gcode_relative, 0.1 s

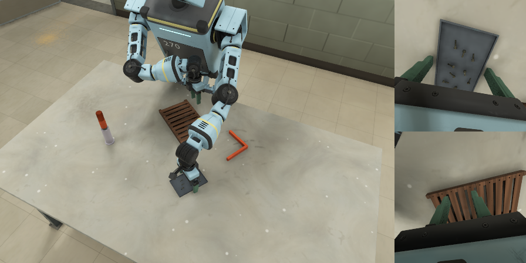R 251 157 108, 3 6 -100, 56 82 7, 46. L 655 316 13, 0 0 -100, -53 -85 0, 110. Base. Camera 1220 634 1118, -58 -28 -76, -44 90 0

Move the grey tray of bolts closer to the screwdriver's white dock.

T2 G91 G1 X-0.1 Y0.0 Z-0.3 A0.0 B0.0 C0.0 S69.7
